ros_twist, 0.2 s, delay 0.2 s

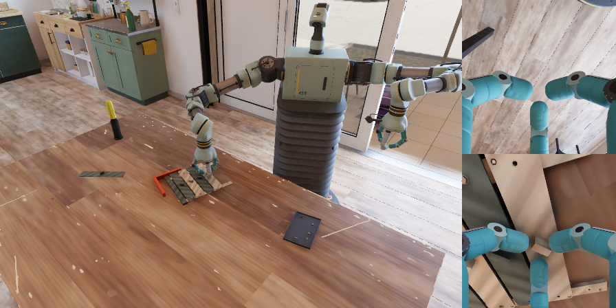R 466 -427 19, 0 1 -100, 4 100 1, 22, tips 0 -19 132, 16 10 133, -17 10 133. L 369 294 173, 0 0 -100, -88 -47 0, 15, tips 0 15 132, 13 -8 133, -14 -8 133. Base. Camera 1486 -90 844, -81 -18 -56, -20 98 -3

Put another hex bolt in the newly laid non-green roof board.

right_twist: {linear: {x: 0.023, y: 0.162, z: 0.040}, angular: {x: 0.04, y: -0.02, z: 0.38}}
right_gripper: {position: 0.021}
right_thumb: {thumb_x: 0.000, thumb_y: 0.000, thumb_z: 0.000}
right_index: {index_x: 0.000, index_y: 0.000, index_z: 0.000}
right_middle: {middle_x: 0.005, middle_y: -0.001, middle_z: 0.000}
left_twist: {linear: {x: 0.000, y: 0.000, z: 0.000}, angular: {x: 0.00, y: 0.00, z: 0.00}}
left_gripper: {position: 0.015}
left_thumb: {thumb_x: 0.000, thumb_y: 0.000, thumb_z: 0.000}
left_index: {index_x: 0.000, index_y: 0.000, index_z: 0.000}
left_middle: {middle_x: 0.000, middle_y: 0.000, middle_z: 0.000}
cmd_vel: {linear: {x: 0.000, y: 0.000}, angular: {z: 0.00}}
